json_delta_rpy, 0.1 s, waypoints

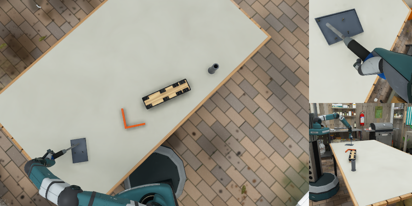R 418 566 62, 62 28 -73, -72 -17 -68, 0, tips 36 63 103, 20 35 71, 5 36 69. Base. Camera 432 -86 1386, 11 -3 -99, -22 -98 1

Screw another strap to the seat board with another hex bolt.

{"arm": {"position": {"x": -1.1, "y": -7.1, "z": 11.0}, "rotation": {"roll": 2.5, "pitch": -1.0, "yaw": -2.3}, "thumb": {"thumb_x": -1.5, "thumb_y": 3.3, "thumb_z": -1.6}, "index": {"index_x": 1.0, "index_y": 10.9, "index_z": -13.0}, "middle": {"middle_x": 0.0, "middle_y": 9.0, "middle_z": -14.9}}}
